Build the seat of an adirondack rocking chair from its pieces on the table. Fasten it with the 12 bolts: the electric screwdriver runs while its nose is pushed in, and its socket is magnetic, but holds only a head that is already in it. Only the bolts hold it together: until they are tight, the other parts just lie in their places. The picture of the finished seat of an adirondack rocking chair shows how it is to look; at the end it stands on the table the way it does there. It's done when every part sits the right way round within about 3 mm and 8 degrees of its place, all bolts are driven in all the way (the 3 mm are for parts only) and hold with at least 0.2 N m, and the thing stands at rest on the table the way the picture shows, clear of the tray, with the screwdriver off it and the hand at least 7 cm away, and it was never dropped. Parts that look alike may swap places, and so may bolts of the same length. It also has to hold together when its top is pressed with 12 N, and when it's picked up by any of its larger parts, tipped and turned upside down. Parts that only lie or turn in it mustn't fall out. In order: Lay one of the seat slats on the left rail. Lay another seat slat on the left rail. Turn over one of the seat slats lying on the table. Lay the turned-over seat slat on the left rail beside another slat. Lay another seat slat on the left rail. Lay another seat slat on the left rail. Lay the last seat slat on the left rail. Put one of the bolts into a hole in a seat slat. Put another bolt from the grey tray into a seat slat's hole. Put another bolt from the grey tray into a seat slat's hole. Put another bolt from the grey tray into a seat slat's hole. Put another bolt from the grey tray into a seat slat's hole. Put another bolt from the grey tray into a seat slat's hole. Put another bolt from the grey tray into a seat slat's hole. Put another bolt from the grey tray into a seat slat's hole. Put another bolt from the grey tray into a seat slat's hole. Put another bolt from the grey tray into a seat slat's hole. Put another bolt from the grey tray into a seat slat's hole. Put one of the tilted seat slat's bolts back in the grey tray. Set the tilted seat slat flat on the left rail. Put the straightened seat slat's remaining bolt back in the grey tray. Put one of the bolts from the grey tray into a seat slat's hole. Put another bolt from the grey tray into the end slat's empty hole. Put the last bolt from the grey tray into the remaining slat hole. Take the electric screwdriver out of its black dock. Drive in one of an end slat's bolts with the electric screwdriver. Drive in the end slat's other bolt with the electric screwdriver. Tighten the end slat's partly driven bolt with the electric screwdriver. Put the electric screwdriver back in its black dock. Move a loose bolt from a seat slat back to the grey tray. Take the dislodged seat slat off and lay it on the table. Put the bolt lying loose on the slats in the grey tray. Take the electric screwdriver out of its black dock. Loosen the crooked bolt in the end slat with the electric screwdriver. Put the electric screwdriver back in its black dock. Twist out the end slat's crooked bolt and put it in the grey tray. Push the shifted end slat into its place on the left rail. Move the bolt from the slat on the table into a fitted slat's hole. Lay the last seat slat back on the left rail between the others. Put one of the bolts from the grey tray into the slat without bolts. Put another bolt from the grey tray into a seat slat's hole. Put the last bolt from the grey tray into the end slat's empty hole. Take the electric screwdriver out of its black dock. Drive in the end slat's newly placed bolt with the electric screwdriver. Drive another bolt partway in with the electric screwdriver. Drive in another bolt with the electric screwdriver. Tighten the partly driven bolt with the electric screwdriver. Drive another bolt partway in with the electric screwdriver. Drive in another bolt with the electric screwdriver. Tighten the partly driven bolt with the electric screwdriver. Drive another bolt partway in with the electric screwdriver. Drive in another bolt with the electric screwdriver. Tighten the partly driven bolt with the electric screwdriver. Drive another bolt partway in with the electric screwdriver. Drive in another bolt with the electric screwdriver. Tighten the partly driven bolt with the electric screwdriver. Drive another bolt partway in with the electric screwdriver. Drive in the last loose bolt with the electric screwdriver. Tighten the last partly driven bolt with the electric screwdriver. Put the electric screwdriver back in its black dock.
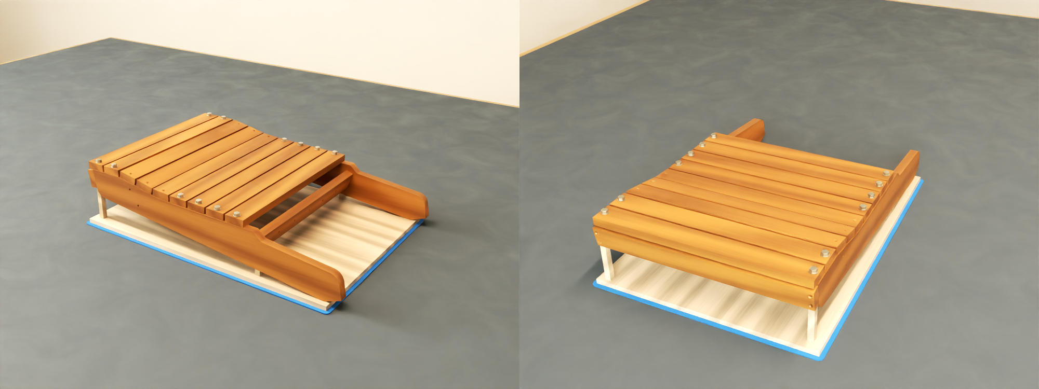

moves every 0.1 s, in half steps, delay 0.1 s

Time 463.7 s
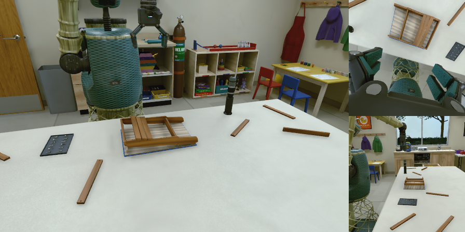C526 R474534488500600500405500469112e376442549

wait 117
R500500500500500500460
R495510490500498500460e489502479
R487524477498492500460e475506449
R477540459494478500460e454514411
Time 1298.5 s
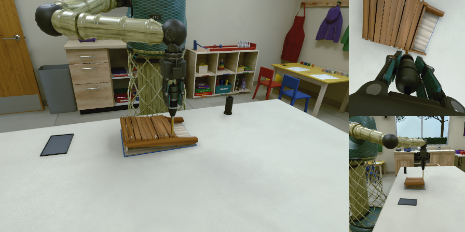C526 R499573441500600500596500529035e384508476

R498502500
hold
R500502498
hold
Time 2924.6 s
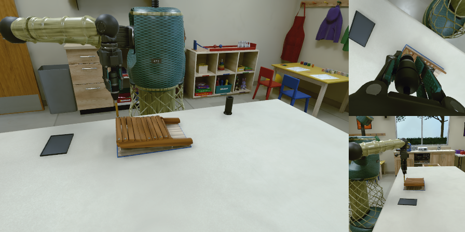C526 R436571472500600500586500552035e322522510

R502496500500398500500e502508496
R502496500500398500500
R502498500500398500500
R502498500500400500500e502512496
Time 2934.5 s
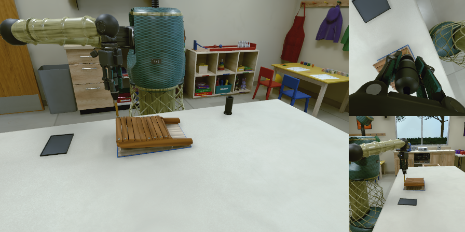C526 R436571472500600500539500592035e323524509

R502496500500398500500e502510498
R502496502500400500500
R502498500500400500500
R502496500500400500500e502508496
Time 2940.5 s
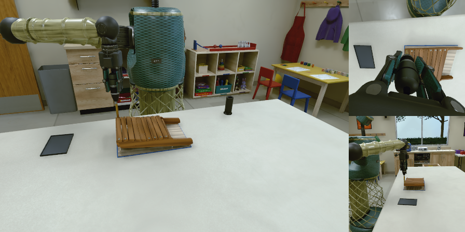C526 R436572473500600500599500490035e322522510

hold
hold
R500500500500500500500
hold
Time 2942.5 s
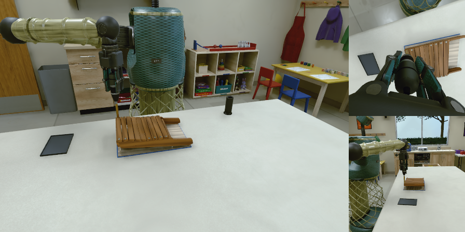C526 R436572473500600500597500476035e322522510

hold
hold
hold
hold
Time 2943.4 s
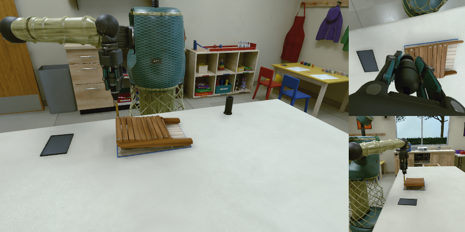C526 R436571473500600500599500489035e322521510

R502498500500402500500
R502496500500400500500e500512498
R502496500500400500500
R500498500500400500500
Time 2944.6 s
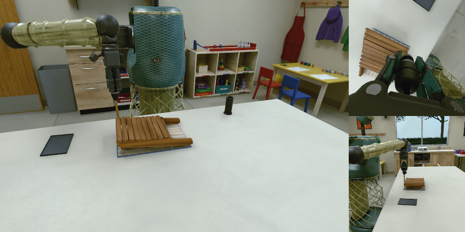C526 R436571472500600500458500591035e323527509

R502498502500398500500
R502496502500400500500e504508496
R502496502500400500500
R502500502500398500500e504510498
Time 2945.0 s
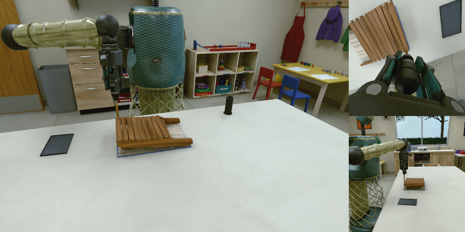C526 R437571472500600500404500528035e323529508

R502502502500398502500
R502496500500400500500
R502492502500414500500e502504498
R502496504500434500500
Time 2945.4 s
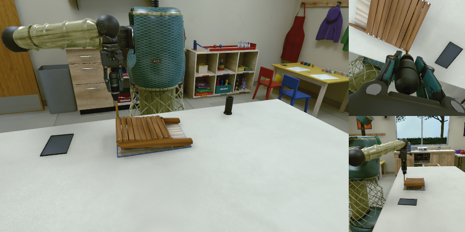C526 R437571472500600500407500462035e323531508

R502500502500462500500
R500502500
R500502500500498500500
hold
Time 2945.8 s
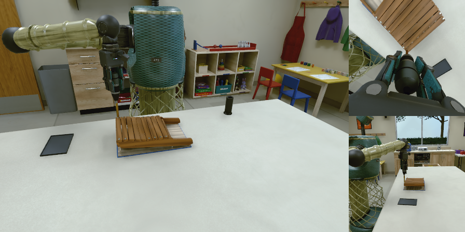C526 R437571472500600500430500428035e323532508

R500500502
R498498504
R498498502
hold
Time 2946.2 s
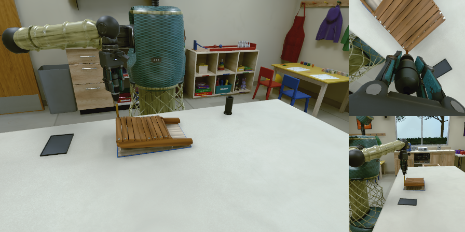C526 R437572472500600500431500428035e323532508

R502498496
R504498496
R504498498500498502500
R504496502
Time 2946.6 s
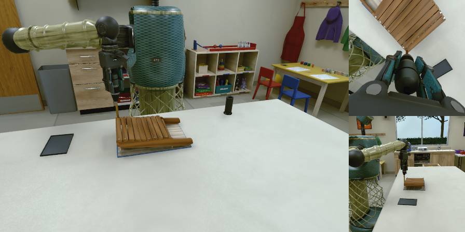C526 R437572472500600500430501428035e323532508

R504496504
R502496504
R500498504
R498498504
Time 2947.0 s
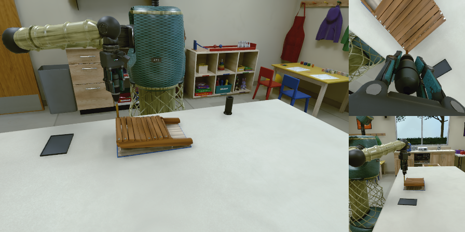C526 R437572472499600500431500428035e324532507

R498498502
R498498498
R500498498
R502498500
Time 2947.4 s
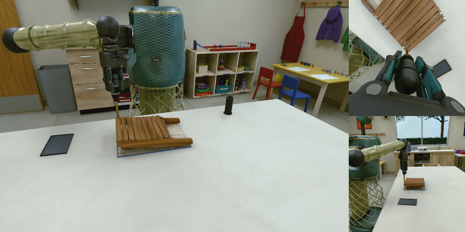C526 R437572472500600500431500427035e323532508

hold
R502500500
R502500500500516500500
R502500500500538500500e500504500
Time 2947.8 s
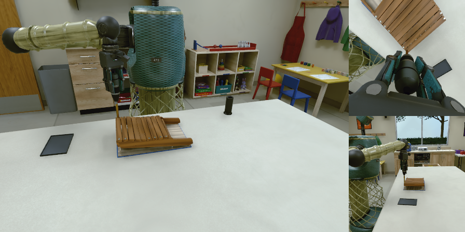C526 R437572472500600500431500428035e323532508

R500500500500564500500
R500500500500586500500
R500498500500598500500e498494502
R500500500500602500500
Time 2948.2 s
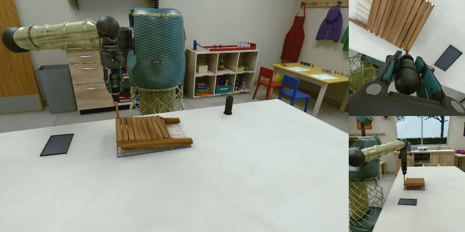C526 R437572472500600500407500464035e323531508

R500500500500602500500
R500500500500602500500e500494500
R500500500500602500500
R500500500500602500500
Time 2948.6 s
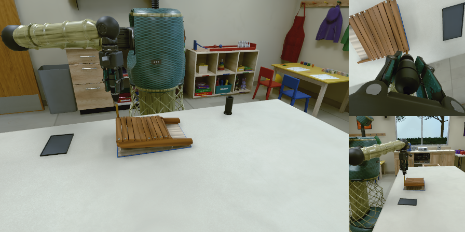C526 R437572472500600500408500539035e323530508

R500500502500602500500e498496502
R500500502500604500500
R500500500500602500500e498496502
R500500500500600500500
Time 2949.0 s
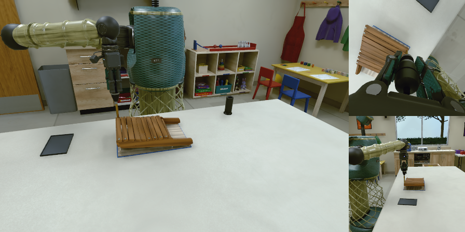C526 R436573472500600500461500592035e323528509

R500500502500602500500
R500500502500604500500e498494502
R500500502500602500500
R500500502500602500500
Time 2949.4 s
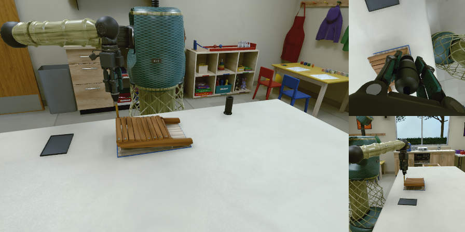C526 R436572472500600500536500593035e322526509

R500500502500602500500e500496502
R502500502500602500500
R502500500500602500500
R502500500500600500500e500494500
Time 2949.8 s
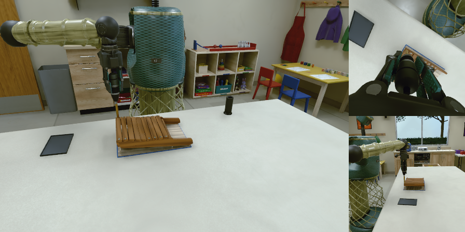C526 R436573473500600500591500542035e322525510

R502500502500586500500
R502500502500566500500
R500500500500538500500
R502500500500516500500
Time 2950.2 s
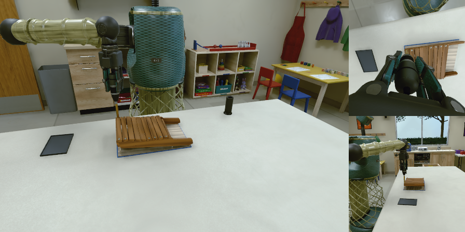C526 R436572473500600500598500480035e322523510

hold
hold
hold
hold
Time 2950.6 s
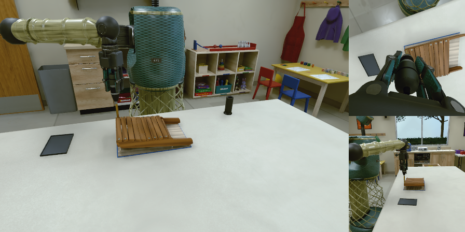C526 R437572473500600500596500473035e322523510

hold
hold
hold
hold
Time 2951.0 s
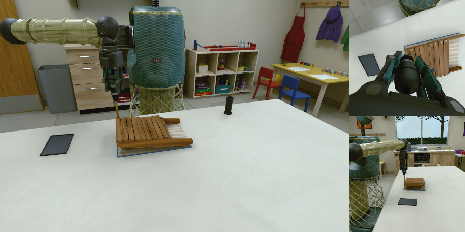C526 R437572473500600500596500474035e322523510

hold
hold
hold
hold
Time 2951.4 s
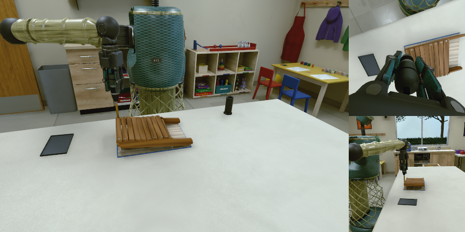C526 R437572473500600500596500474035e322523510

hold
hold
R500500500500498500500
R500498500500496500500
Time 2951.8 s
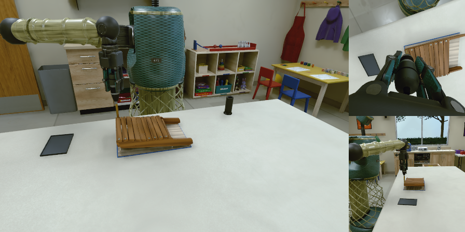C526 R437572473500600500596500474035e322523510

R500494500500496500500
R500490502
R502486502
hold
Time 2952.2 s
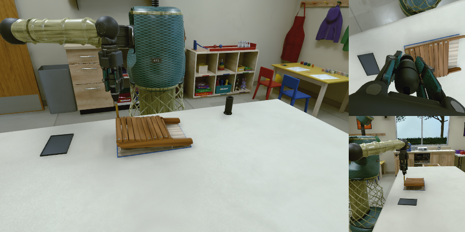C526 R436572473500600500597500476035e322523510

R502494500
hold
hold
hold
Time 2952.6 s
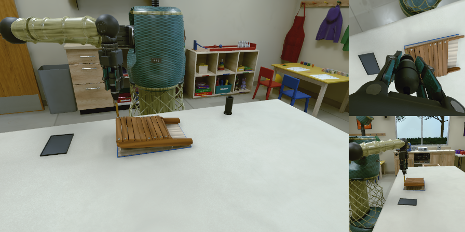C526 R436571473500600500597500476035e322522510

R502498500500492500500
R500498500500472500500e500508500
R500498500500448500500
R500496500500422500500
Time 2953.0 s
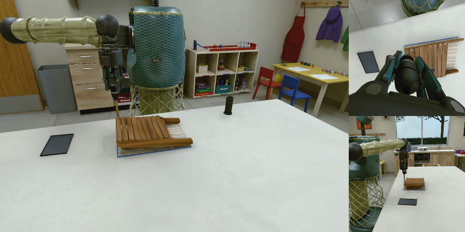C526 R437571472500600500598500481035e322523510

R500496500500406500500e500510498
R502498500500400500500
R502498500500400500500
R500496500500398500500e500510498
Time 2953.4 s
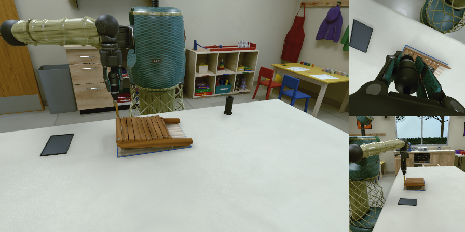C526 R436571472500600500588500548035e322525509

R500496502500400500500
R502500500500400500500
R502498498500398500500e502510498
R502496500500398500500
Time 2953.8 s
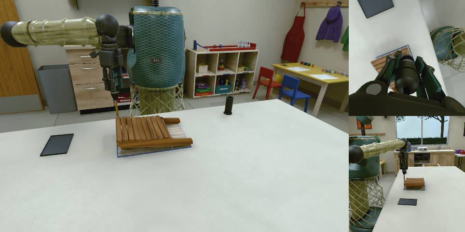C526 R436571472500600500539500592035e323526509

R502496500502398500500
R502496500502400500500e502508496
R504498502500400500500
R502500502500400500500e502512498
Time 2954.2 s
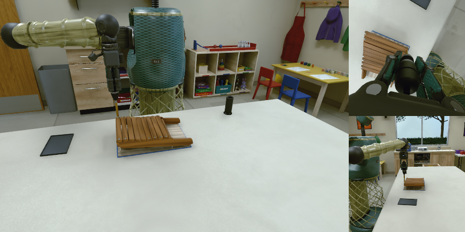C526 R436571472500600501456499590035e323528508

R502498500500400500500
R502496500500398500500
R502494502500398500500e500506498
R502498504500398500500
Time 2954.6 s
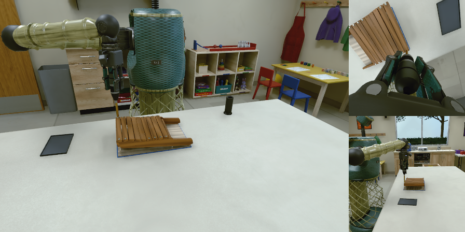C526 R437571472500600500406500535035e323530508

R502500502500398500500
R502500500500400500500e502510498
R502498502500406500500
R500496502500426500500
